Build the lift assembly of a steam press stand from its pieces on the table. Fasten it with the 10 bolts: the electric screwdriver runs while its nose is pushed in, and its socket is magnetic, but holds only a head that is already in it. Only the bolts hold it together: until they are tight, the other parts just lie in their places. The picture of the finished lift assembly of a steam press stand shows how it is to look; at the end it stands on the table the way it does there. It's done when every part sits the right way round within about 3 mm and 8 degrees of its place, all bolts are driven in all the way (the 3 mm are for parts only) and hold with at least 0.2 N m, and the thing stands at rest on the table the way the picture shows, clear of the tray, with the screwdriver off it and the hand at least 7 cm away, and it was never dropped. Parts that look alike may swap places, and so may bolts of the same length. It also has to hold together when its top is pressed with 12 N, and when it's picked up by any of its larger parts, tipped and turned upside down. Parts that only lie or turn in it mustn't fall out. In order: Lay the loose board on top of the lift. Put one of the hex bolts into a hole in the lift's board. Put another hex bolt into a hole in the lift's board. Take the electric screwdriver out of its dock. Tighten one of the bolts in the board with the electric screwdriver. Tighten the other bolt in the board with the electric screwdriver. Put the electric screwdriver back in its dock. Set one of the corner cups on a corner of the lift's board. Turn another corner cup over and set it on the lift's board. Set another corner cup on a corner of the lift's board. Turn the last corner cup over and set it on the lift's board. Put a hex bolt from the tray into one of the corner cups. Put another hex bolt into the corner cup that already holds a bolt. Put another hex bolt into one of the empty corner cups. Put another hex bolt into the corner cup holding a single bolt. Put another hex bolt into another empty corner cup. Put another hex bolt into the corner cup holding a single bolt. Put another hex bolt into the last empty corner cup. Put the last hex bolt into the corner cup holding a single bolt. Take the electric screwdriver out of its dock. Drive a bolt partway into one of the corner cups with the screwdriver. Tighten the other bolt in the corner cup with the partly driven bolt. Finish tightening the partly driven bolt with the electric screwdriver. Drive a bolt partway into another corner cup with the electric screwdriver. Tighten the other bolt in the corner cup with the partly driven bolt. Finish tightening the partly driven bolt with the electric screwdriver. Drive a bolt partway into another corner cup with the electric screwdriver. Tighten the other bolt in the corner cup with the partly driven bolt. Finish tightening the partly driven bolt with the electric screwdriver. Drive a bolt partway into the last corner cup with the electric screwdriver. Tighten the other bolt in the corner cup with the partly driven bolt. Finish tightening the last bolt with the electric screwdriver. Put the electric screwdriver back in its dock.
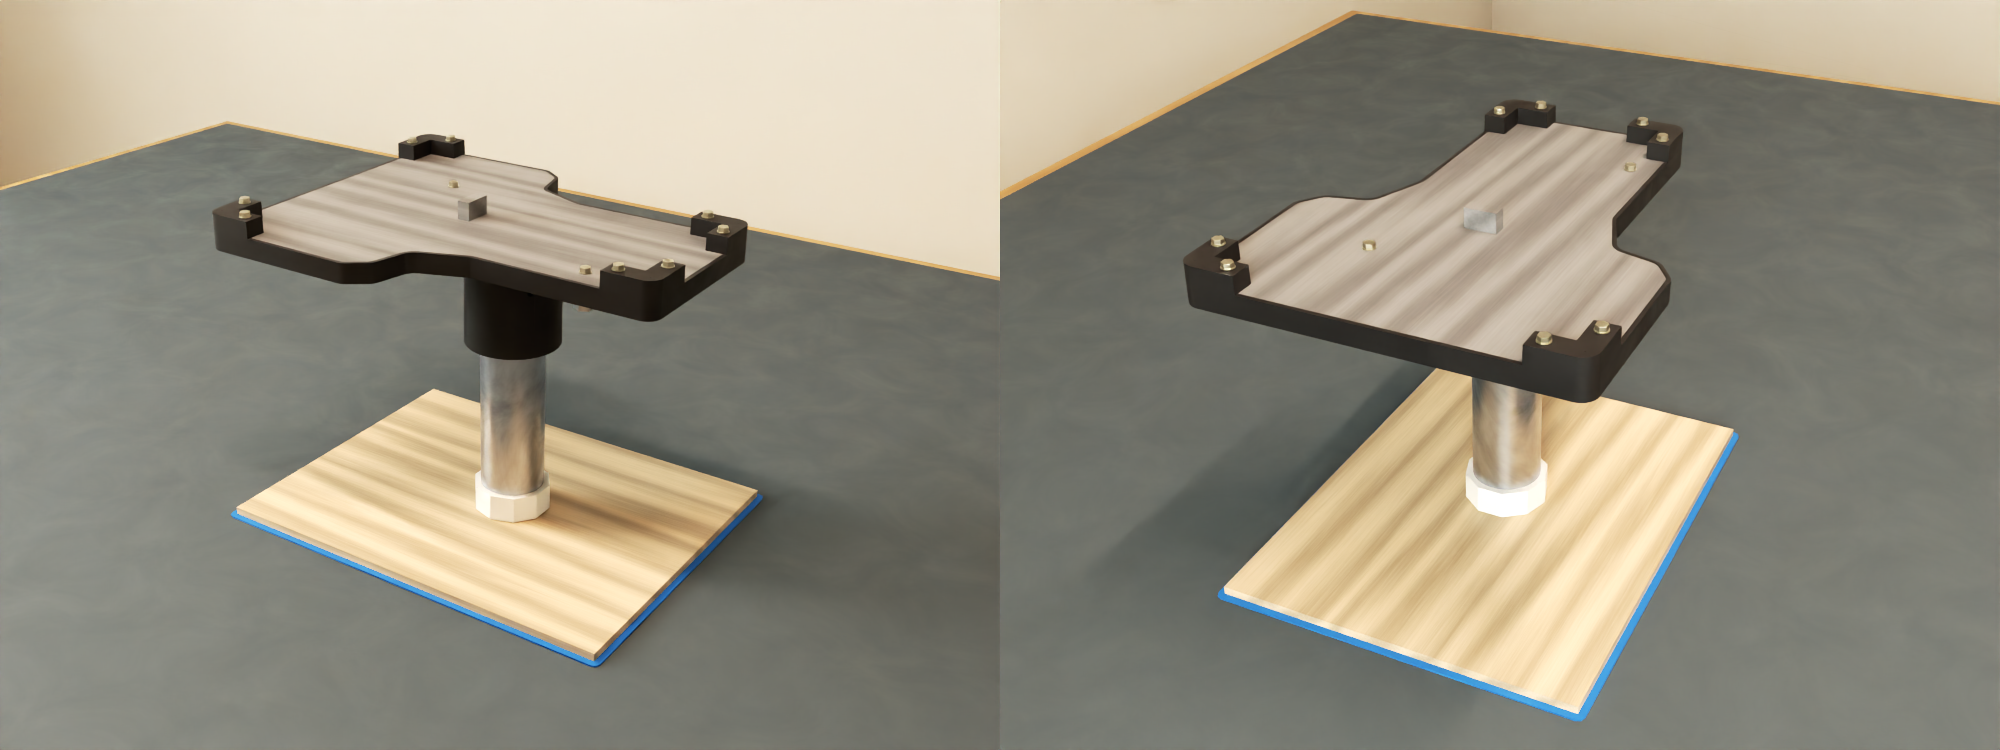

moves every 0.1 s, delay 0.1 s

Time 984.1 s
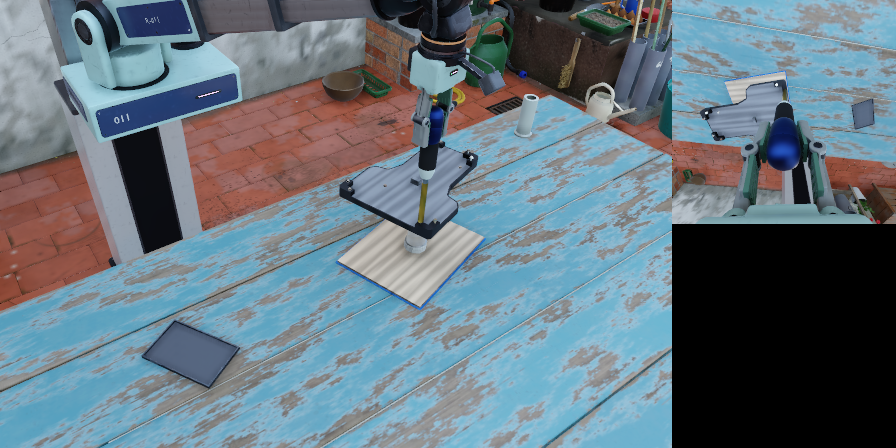C540 R536623456499600502427501431034e517573468

R500503500
hold
R500503500
R500504500
hold
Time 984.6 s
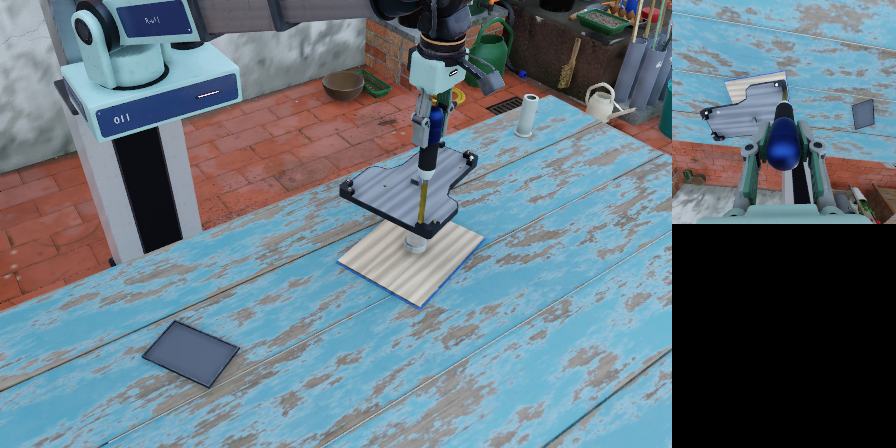C540 R536623456499600502427501431034e517573468

hold
R500503499
hold
R500504500
hold
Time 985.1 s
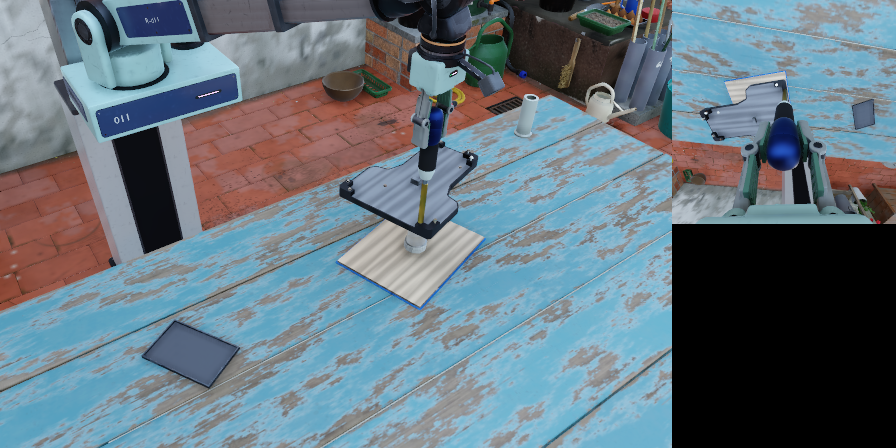C540 R536623456499600503427501431034e517573468

hold
R500503501
hold
hold
R500504500
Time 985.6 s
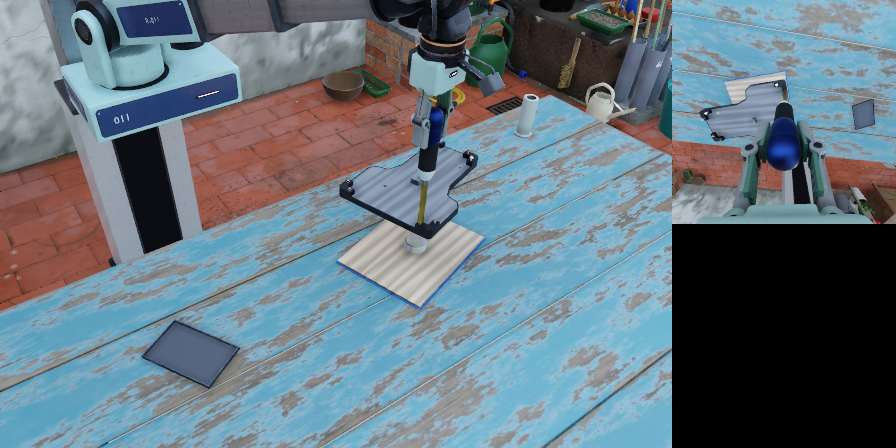C540 R536623456499600502427501431034e517573469

hold
hold
hold
hold
hold
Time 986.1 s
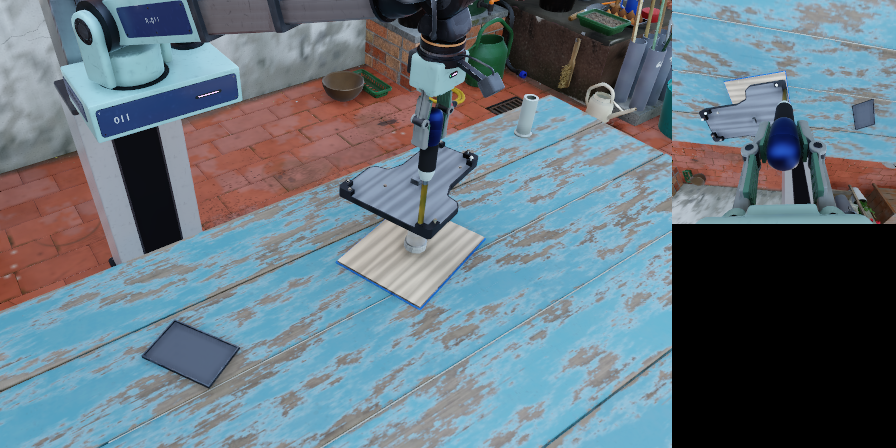C540 R536624456499600502427501431034e517574468

hold
R501504500
hold
hold
R500503500
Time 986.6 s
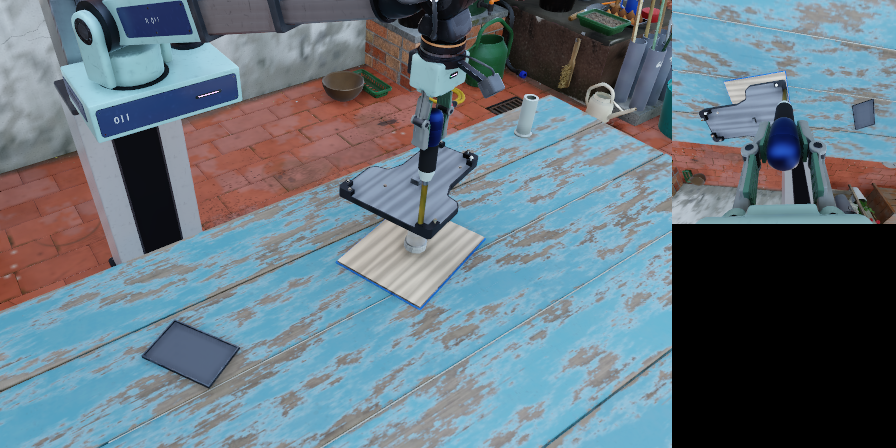C540 R536624456499600502427501431034e518574468

hold
hold
hold
hold
hold
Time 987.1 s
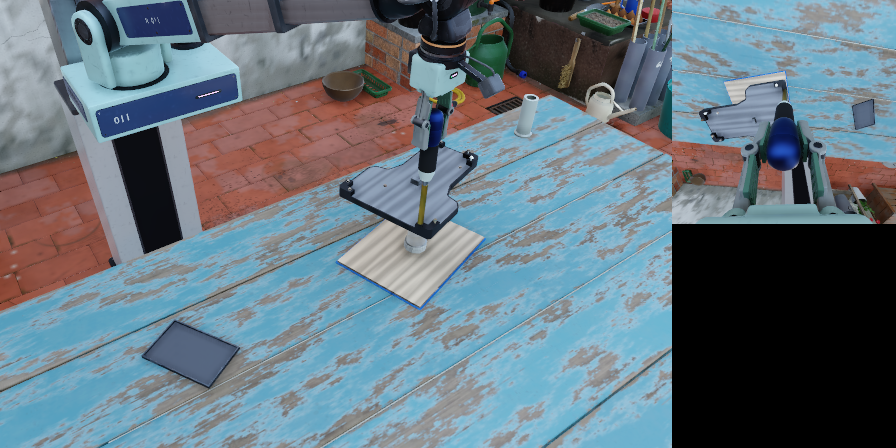C540 R536624456499600502427501431034e518574468

hold
hold
hold
hold
hold
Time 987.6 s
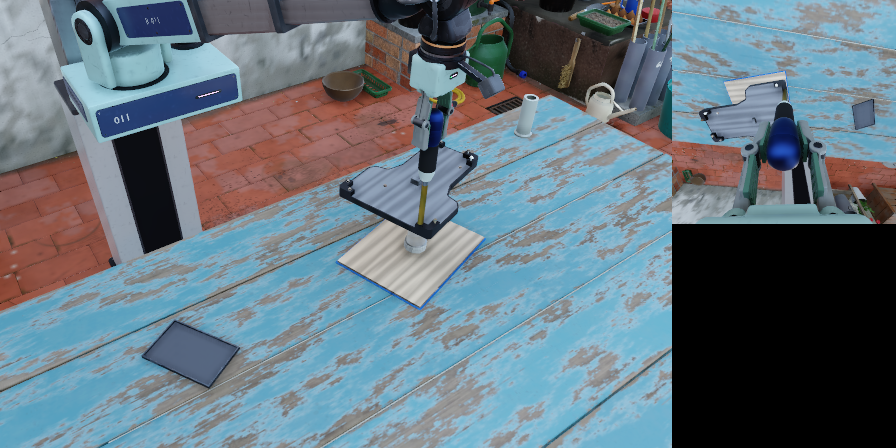C540 R536624456499600502427501431034e518574468

hold
hold
hold
hold
hold
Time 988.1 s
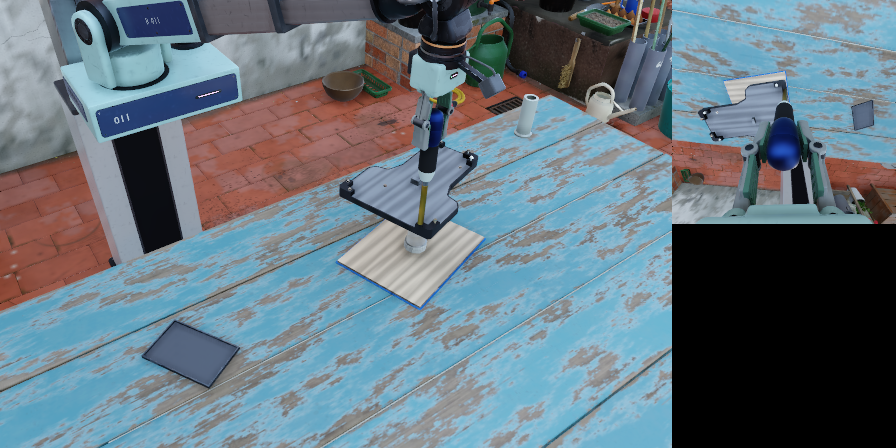C540 R536624456499600502428501431034e518574468

hold
hold
hold
hold
hold
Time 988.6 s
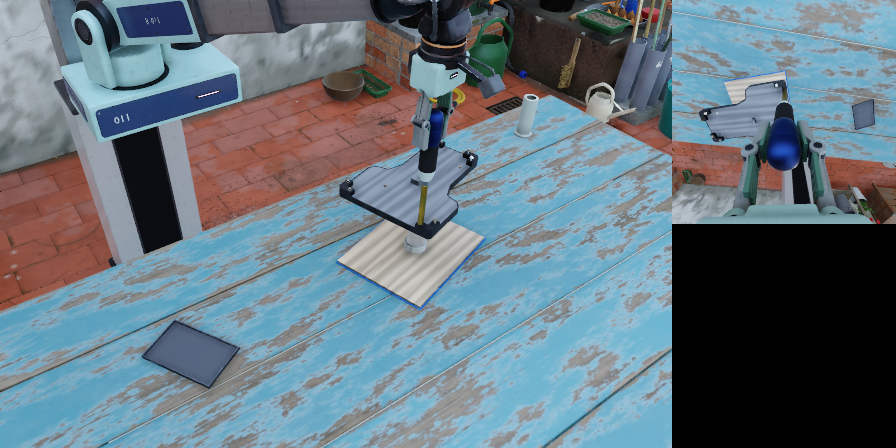C540 R536624456499600502427501431034e518574468

hold
hold
hold
hold
hold
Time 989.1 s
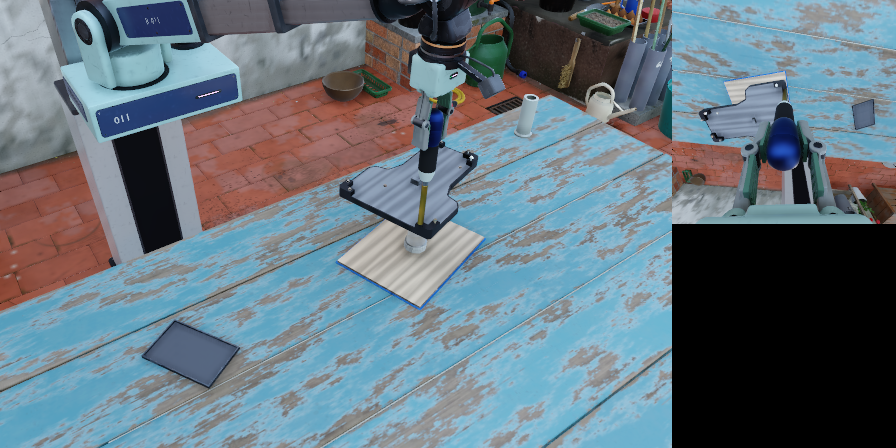C540 R536624456499600502427501431034e518574468

hold
hold
hold
R500501500
R500499500
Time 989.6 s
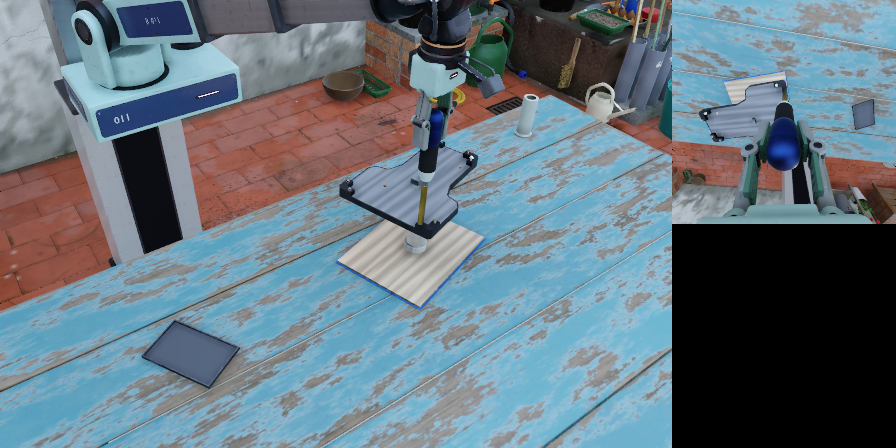C540 R536624456499600502427501431034e518574468

R500497500
R500495500
R499493500
R499492500
R502492500
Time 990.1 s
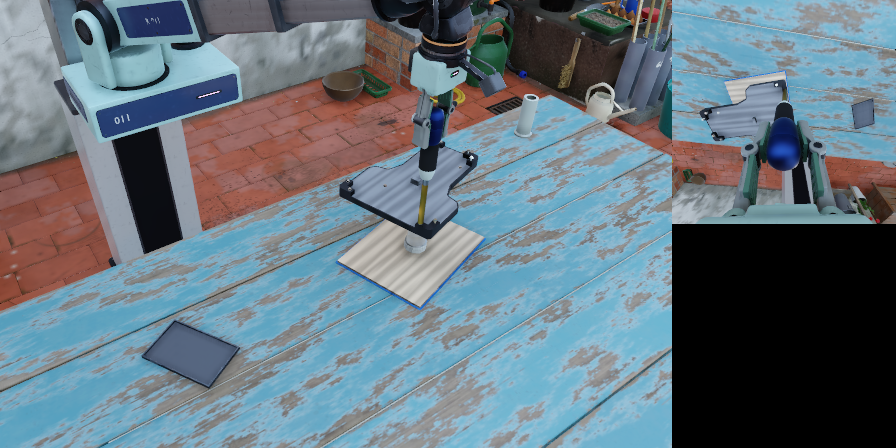C540 R536623456498600503427501431034e518573468

R506491499
R511491499
R516493498
R519496497
R518498497
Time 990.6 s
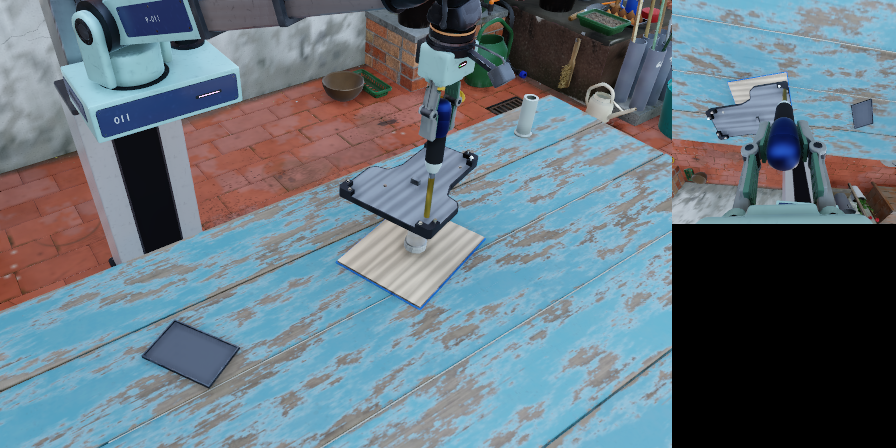C540 R540619455498600503427501431034e521570468

R513499498
R507499499
hold
hold
hold
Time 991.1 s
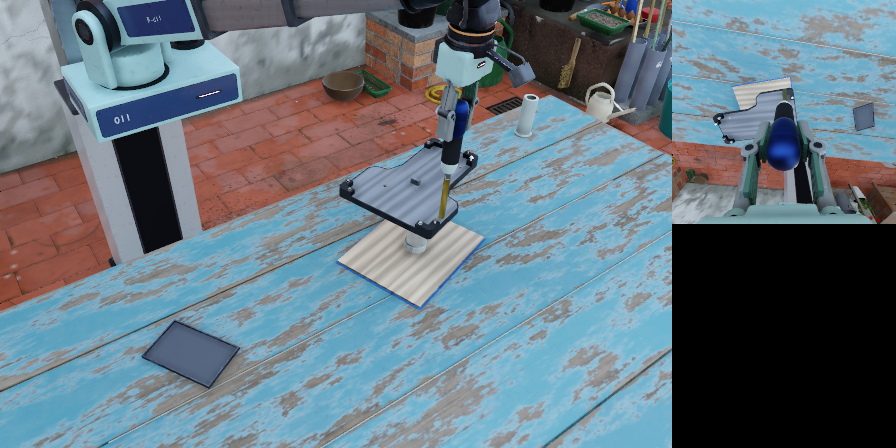C540 R545619454499600503427501431034e526569466

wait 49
R499500501
R498501502
R496502504
R495503505
R495503504
R496503502
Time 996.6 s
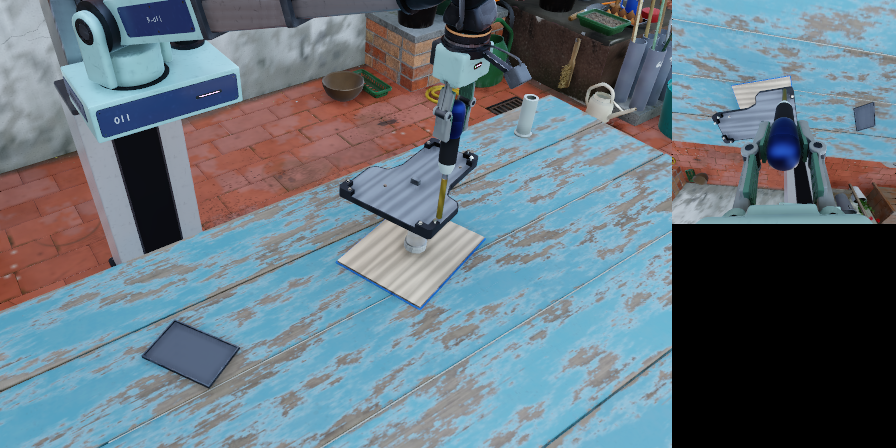C540 R544620455499600503427501431034e525570467

R498502501
hold
hold
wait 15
R499499501
hold
